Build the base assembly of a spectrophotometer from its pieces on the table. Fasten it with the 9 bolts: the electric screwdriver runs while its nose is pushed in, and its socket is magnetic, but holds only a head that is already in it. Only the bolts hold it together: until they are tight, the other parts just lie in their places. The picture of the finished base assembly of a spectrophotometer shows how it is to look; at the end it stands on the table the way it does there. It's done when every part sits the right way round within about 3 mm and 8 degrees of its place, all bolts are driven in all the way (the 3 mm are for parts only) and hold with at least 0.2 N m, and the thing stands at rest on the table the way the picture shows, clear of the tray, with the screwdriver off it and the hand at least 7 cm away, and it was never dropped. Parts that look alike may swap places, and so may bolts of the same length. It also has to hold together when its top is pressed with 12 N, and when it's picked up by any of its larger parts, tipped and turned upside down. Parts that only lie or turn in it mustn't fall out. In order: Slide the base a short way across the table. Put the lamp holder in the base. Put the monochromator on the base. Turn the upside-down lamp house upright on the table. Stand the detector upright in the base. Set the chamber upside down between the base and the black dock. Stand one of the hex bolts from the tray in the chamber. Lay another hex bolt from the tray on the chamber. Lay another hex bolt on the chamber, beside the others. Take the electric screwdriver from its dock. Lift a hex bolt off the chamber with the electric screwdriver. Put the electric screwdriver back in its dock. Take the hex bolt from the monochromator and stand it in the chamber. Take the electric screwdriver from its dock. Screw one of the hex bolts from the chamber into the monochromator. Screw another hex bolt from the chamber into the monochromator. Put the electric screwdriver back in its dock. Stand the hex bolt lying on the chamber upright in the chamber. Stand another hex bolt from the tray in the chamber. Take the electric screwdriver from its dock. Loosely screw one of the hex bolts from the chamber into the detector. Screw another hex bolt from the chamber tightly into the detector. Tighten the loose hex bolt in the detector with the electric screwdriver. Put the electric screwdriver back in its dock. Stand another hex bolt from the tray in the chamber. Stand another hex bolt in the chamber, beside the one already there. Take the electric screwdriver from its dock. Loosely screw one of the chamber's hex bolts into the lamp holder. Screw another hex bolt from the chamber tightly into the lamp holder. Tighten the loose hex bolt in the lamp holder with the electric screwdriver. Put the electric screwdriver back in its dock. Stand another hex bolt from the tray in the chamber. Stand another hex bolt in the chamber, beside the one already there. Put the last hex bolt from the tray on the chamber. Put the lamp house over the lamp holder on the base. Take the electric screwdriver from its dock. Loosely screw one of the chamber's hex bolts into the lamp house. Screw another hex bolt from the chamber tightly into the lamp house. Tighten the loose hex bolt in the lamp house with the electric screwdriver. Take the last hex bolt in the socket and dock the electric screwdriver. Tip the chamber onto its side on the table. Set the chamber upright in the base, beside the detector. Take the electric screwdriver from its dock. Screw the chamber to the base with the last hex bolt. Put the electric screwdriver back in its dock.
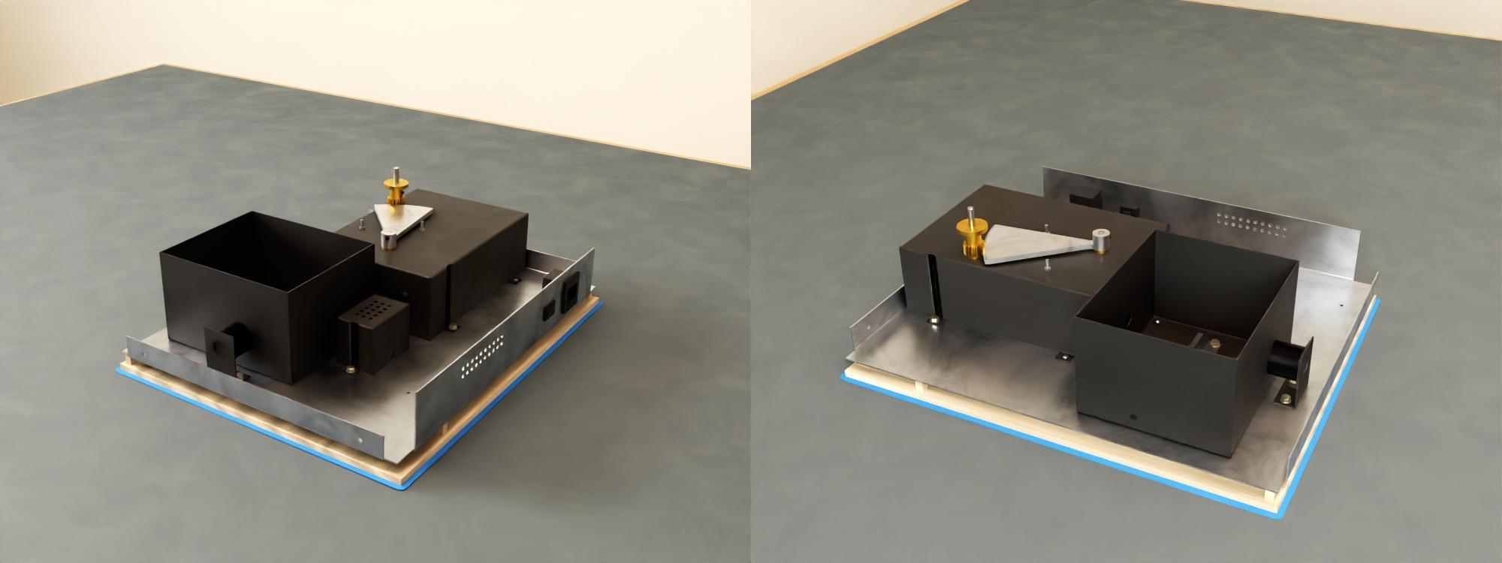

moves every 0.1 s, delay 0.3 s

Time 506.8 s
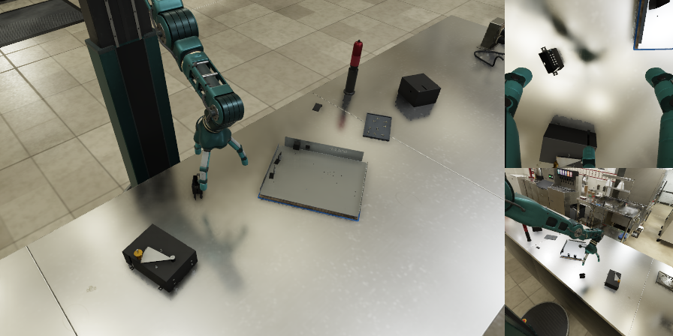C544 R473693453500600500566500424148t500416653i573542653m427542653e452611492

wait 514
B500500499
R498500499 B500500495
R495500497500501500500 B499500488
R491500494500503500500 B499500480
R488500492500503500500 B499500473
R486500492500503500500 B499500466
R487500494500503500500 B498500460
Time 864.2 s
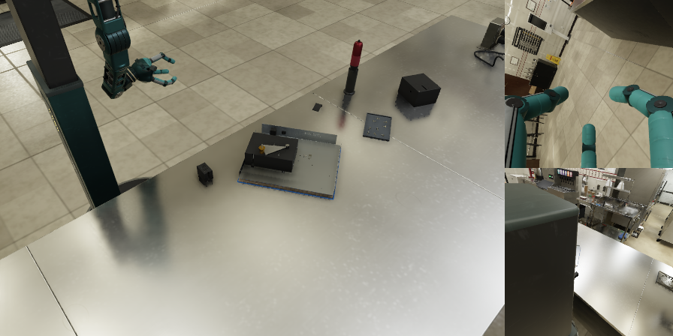C544 R415707610575533558473594481058t500462652i533519652m468519652e387646553

R507500496500503500500 B498500515
R506500496500503500500 B499500508
R506500495500503500500 B502500502
R506500496500503500500 B508500500
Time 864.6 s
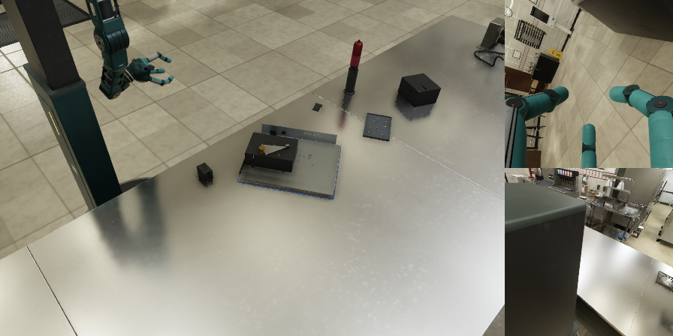C544 R413707610573533560474594480058t500462652i533519652m468519652e386645553

R505500498 B516500500
R504500500 B525500502
R503501502 B533500503
B540500504
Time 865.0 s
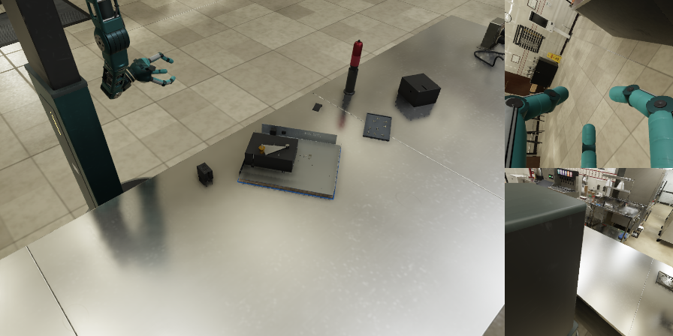C544 R417707610575532557473595482058t500462652i533519652m468519652e389645554

R500501502 B547500503
B553500503
B558500502
B563500502
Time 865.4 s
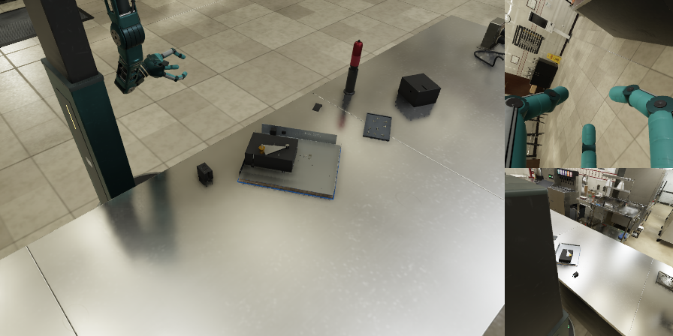C544 R430707621575533557473594481058t500462652i533519652m468519652e402645565

B567500502
B570500502
R501500500 B571500501
B571501501
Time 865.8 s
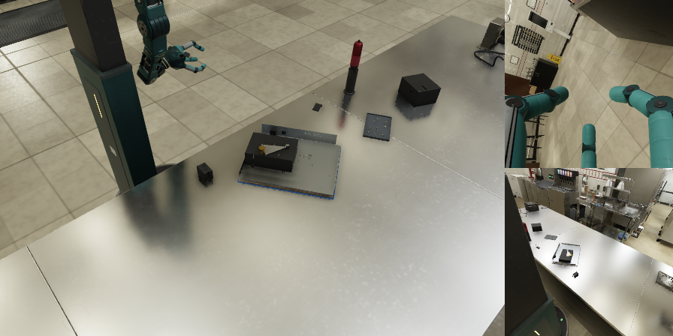C544 R450707639575533557473594481058t500462652i533519652m468519652e422645583

B570501501
R500500500500501500500 B569500500
R501500499 B567500499
B563500501
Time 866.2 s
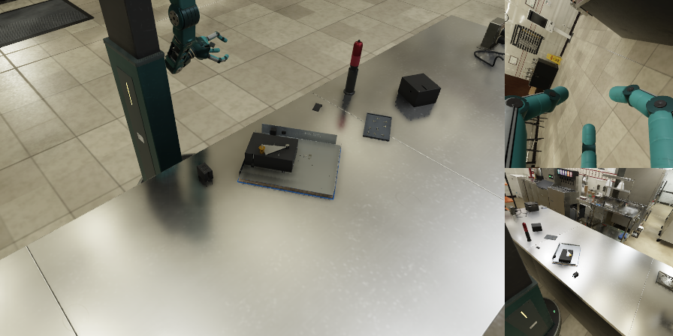C544 R473707659575533558473594481058t500462652i533519652m468519652e445645603

B558501501
B553500500
B547500499
B539500499
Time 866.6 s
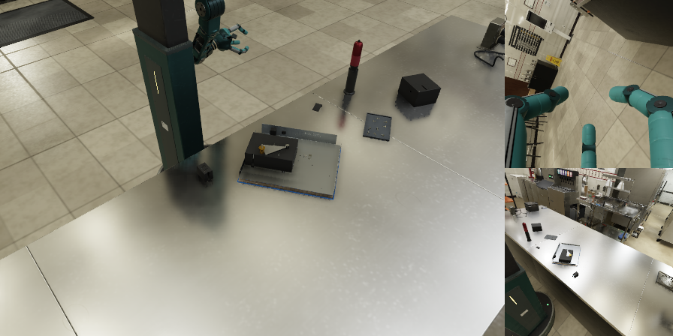C544 R494707677575533557473594481058t500462652i533519652m468519652e466645621

B531500500
B524500500
R498499499 B516500500
B507500500
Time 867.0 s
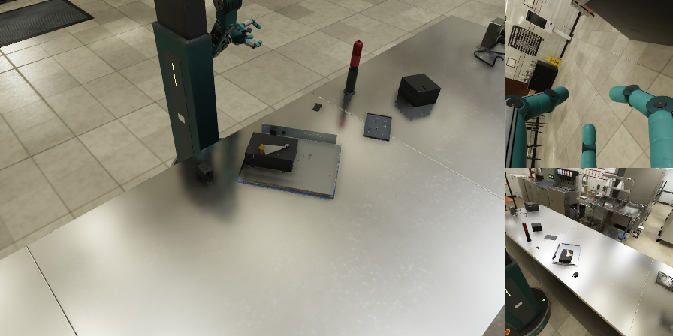C544 R508708689575533557473594481058t500462652i533519652m468519652e479645633

hold
hold
hold
R501500500
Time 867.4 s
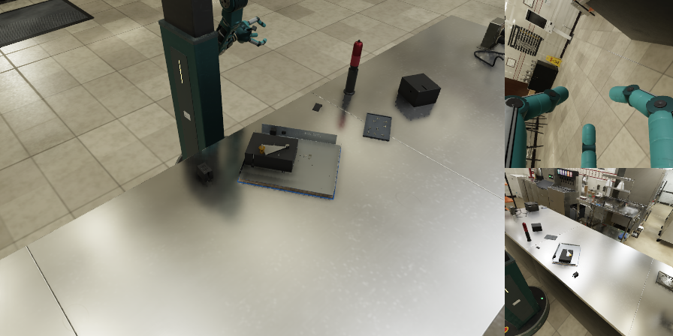C544 R511707692575533557473594481058t500462652i533519652m468519652e482645635

hold
hold
hold
hold
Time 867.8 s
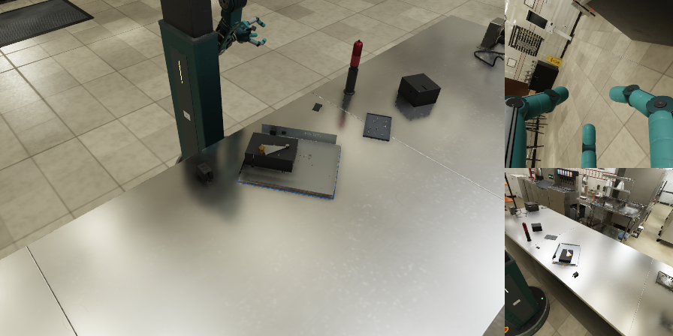C544 R511707692575533557473594481058t500462652i533519652m468519652e482645635

hold
hold
hold
hold
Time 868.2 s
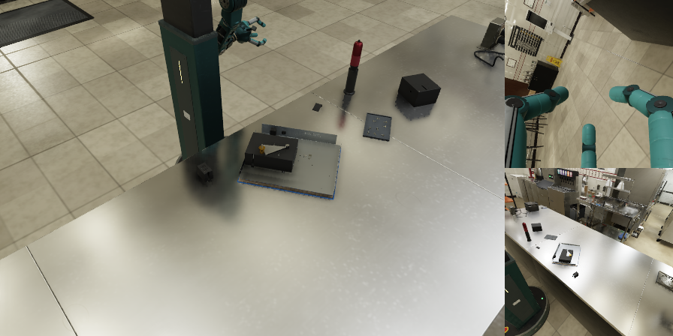C544 R510707691575533557473594481058t500462652i533519652m468519652e482645635

hold
hold
hold
hold
hold
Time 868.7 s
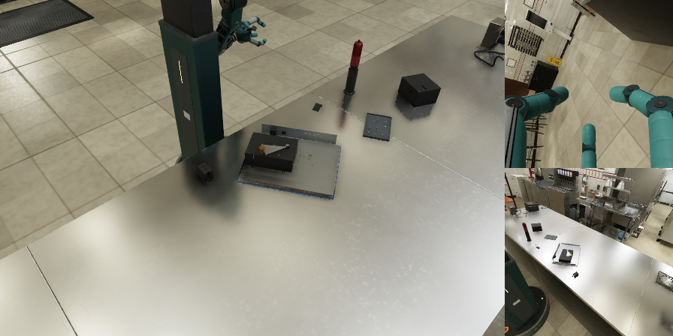C544 R511707691575533557473594481058t500462652i533519652m468519652e482645635

hold
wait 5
B505500500
B517500500
B528500500
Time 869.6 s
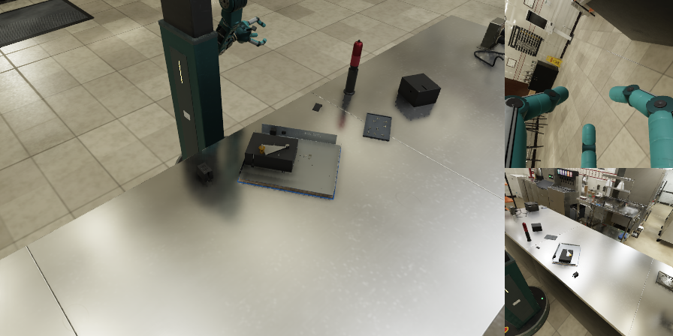C544 R511707691575533557473594481058t500462652i533519652m468519652e482645635

B529500501
B519500501
B507500499
R497498495 B501500493
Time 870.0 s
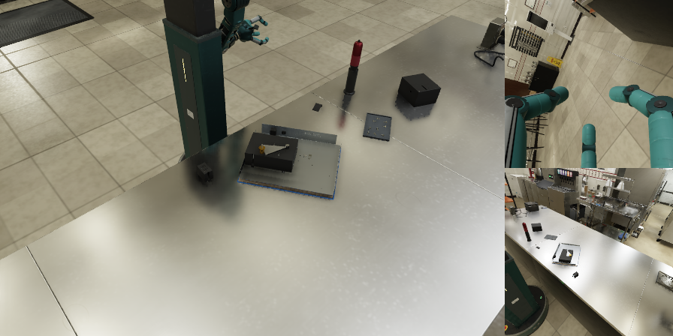C544 R516707696576533557473595482058t500462652i533519652m468519652e489645641

R498497493501502499500 B501500486
R504499494500503500500 B502500478
R509501498500503501500 B503500471
R511502498500503500500 B504500465
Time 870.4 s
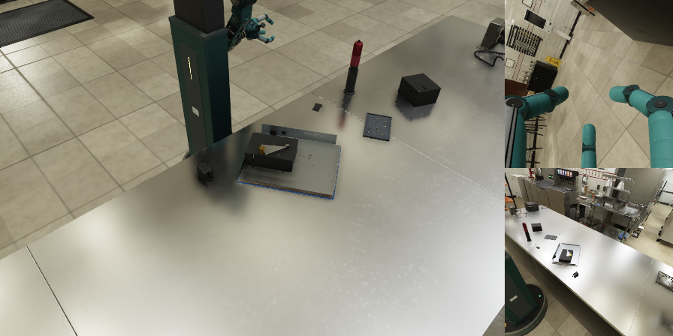C544 R520707698576533556473594482058t500462652i533519652m468519652e491645643

R508501496500503500500 B505500459
R504499493500503500500 B506500453
R503498492500503500500 B506500447
R504499494500503500500 B507500442
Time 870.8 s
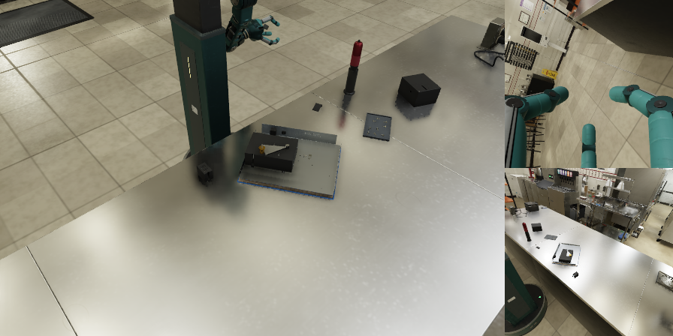C544 R530708692583533545470594486058t500462652i533519652m468519652e493645641

R505501496500502500500 B507500438
R505501496500502500500 B508499433
R504500496500502500500 B509499429
R502500495500502500500 B509499425
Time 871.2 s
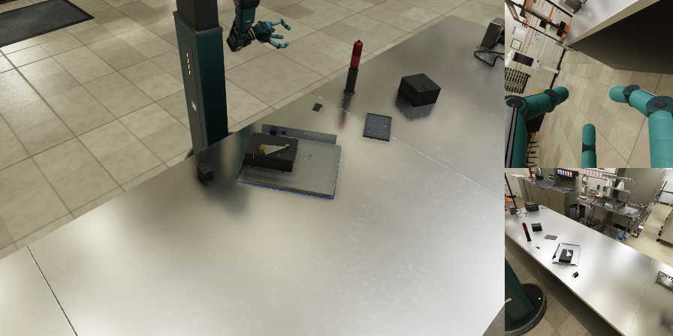C544 R542707680591533527468594492058t500462652i533519652m468519652e496645637

R502500495500502500500 B509499422
R501499495500502500500 B510499419
R501500497 B510499418
R501500498500501500500 B510499417
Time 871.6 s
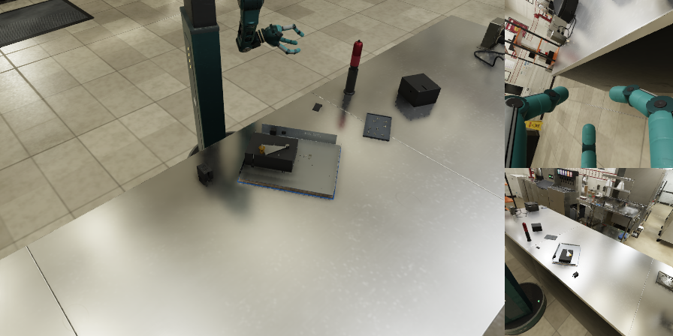C544 R554707664594533504467594500058t500462652i533519652m468519652e499645633

R501500498 B510499416
B510499415
R500500498 B510499415
B510499416
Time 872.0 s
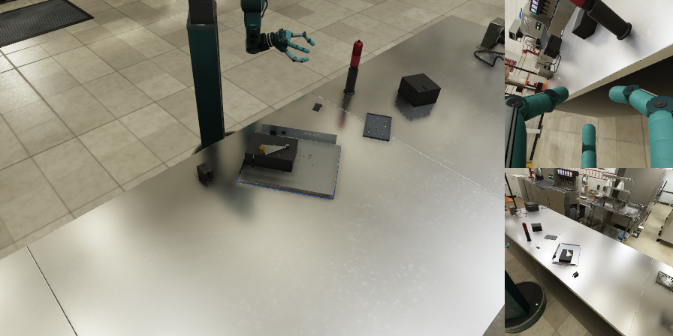C544 R563707643592533479468594509058t500462652i533519652m468519652e502645628

R500500500 B510499417
R500500501 B510499419
R500500502 B509499422
R501500503500499500500 B509499425
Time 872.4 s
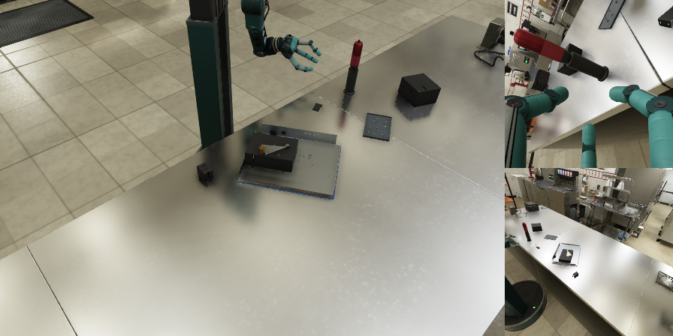C544 R566707621584533456472594517058t500462652i533519652m468519652e503645623

R501500503 B508499429
R501500504500499500500 B508499433
R501500504500498500500 B507499437
R502500505 B507499442
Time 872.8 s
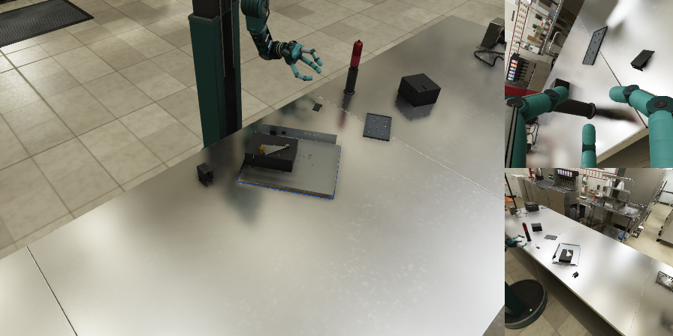C544 R564707603572533438476594523058t500462652i533519652m468519652e503645619

R503500505500498500500 B506499447
R503499505500497500500 B506499453
R503499505500497500500 B505499459
R504500506500497500500 B504499465
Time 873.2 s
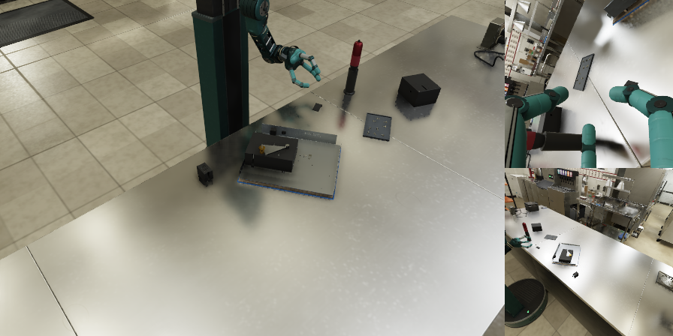C544 R560707590561533428480594527058t500462652i533519652m468519652e503645615

R504500507500497500500 B503499471
R504500507500497500500 B502499478
R505500507500497500500 B502499485
R505500507500497500500 B501499492
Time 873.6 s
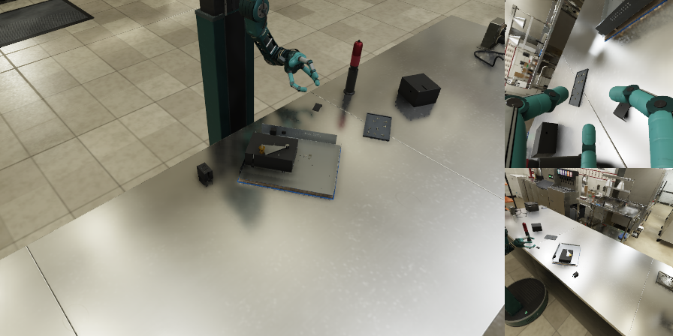C544 R558707583555533423482594528058t500462652i533519652m468519652e502645613

R505500507500497500500
R504500506500497500500
R503500504
hold
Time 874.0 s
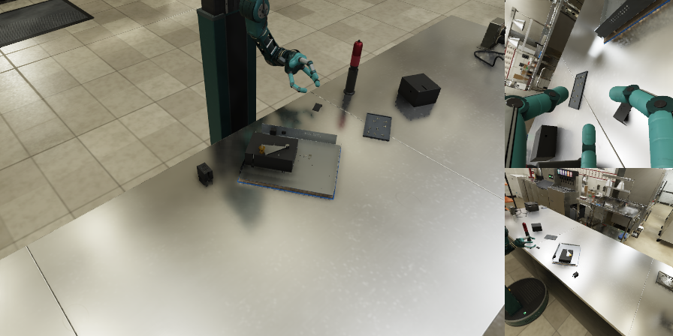C544 R558707583555533424482594528058t500462652i533519652m468519652e503645613

hold
R500500500
hold
hold
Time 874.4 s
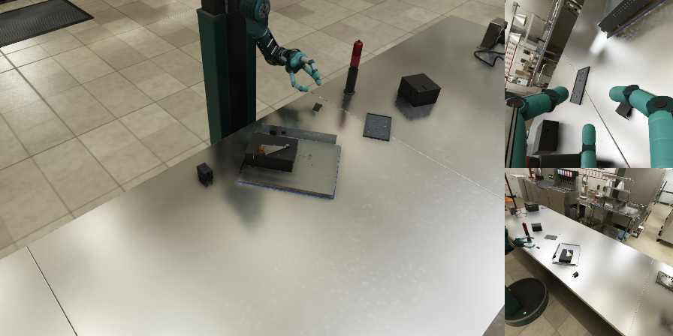C544 R560707585557533425481594527058t500462652i533519652m468519652e503645613

hold
hold
B500500500
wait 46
R500499500
R500495500e500495500
R500489500e501489501
R500486500e501485501
R500490500e501489501
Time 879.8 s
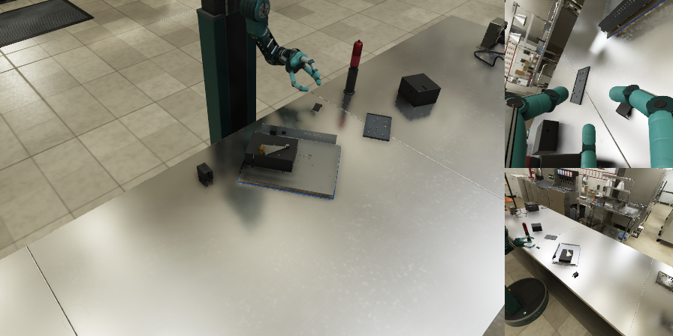C544 R560706585557533425481594527058t500462652i533519652m468519652e503645612

hold
hold
hold
hold
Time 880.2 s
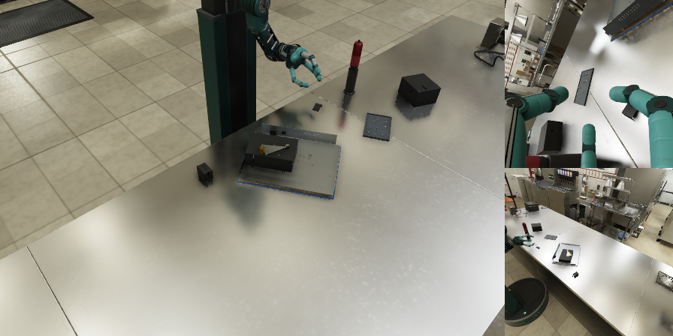C544 R560702585557533425481594527058t500462652i533519652m468519652e503640613

hold
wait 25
R500500499502502499500
R501502497505505496500
R502504495509509492500
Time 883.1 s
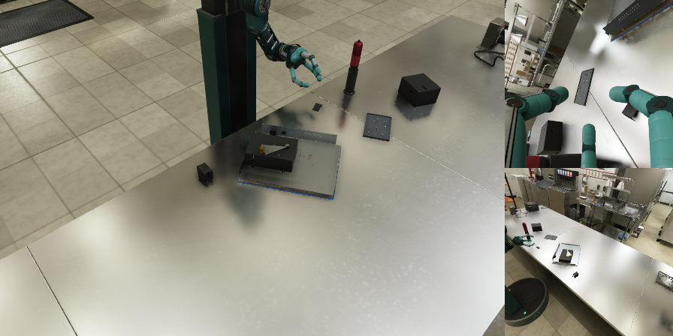C544 R560702585557533425481594527058t500462652i533519652m468519652e503640613

R503505493514514488500
R503506492517517484500
R503506491517519482500
R503506491517521481500
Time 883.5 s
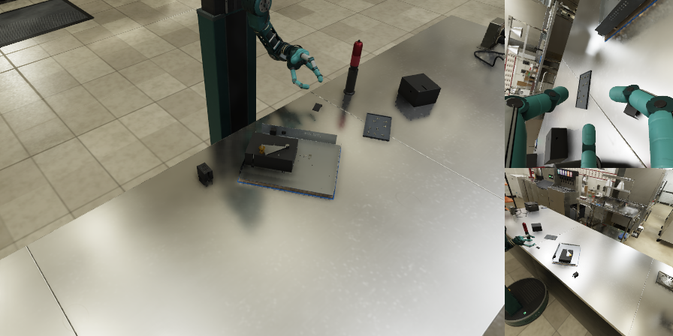C544 R560704583551537422497591541058t500462652i533519652m468519652e505641616

R502506492516522481500
R502506493515522480500
R502506494515522480500
R501506494514523480500
